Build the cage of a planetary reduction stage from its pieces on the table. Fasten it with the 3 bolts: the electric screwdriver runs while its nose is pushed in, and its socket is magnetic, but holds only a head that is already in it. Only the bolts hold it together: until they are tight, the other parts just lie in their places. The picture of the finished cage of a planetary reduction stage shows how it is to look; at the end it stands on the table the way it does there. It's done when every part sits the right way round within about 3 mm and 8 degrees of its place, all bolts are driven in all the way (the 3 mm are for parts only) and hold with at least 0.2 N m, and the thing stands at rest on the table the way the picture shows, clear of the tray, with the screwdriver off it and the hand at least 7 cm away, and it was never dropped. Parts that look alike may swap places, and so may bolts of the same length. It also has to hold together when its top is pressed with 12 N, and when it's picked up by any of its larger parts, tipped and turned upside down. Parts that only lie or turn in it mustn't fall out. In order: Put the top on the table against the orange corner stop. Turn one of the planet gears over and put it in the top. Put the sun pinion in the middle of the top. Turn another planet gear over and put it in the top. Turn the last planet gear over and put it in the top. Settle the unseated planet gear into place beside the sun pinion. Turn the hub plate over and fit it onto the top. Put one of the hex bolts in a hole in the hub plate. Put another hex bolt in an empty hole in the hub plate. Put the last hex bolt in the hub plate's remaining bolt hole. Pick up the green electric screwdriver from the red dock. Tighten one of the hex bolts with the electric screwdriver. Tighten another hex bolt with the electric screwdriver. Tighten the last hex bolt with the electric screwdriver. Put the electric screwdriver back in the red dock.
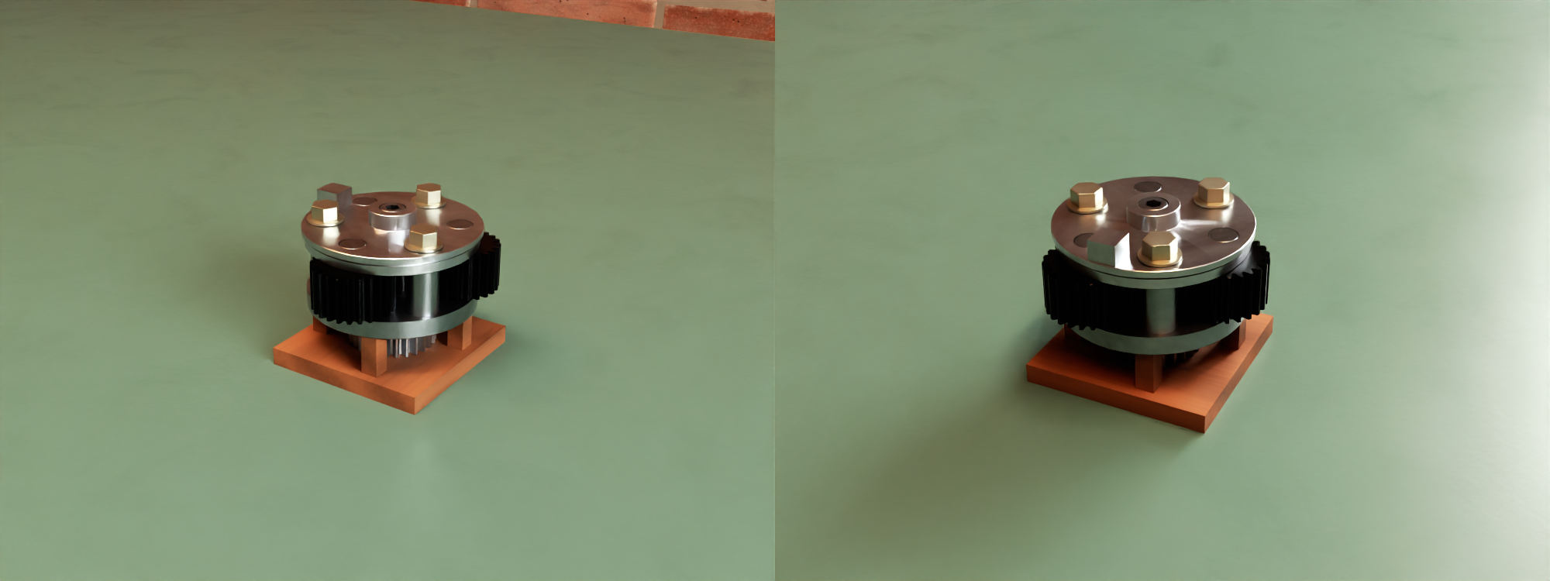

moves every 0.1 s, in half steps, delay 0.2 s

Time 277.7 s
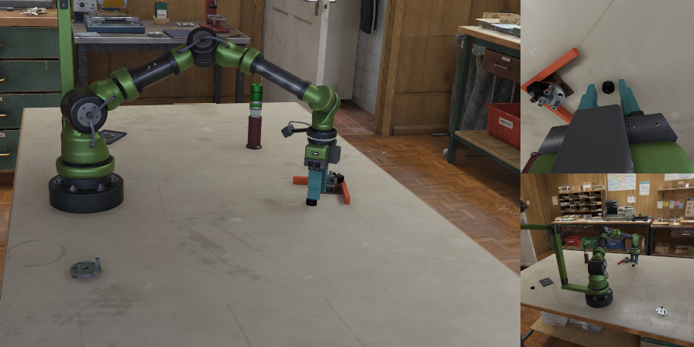C520 R539657635500600500466500406042e468575656

R500508500
hold
hold
R500500500500500500460
R500500500500500500460
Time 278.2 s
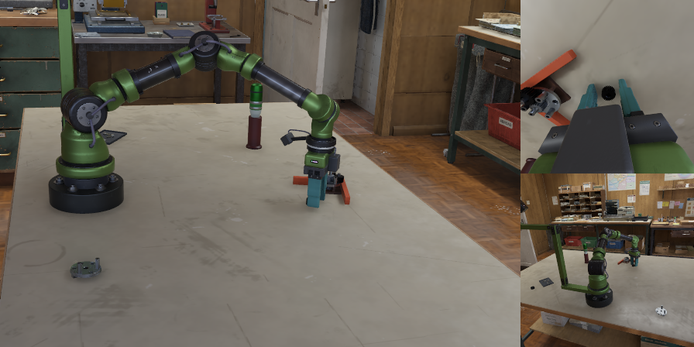C520 R539661635500600500467500406042e469577657

R500500500500500500460
hold
R500500500500500500464
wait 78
R500496500
R500486500
R500470502
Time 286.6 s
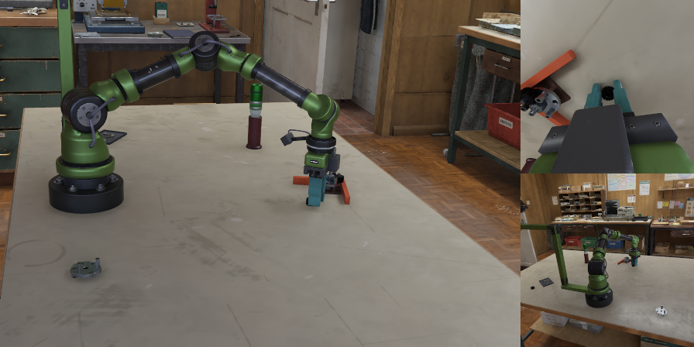C520 R539661635500600500467500406025e469577657

R500450502
R500436504500494500500
R502434510500482500500
R503442516500470500500
R505460522500456500500
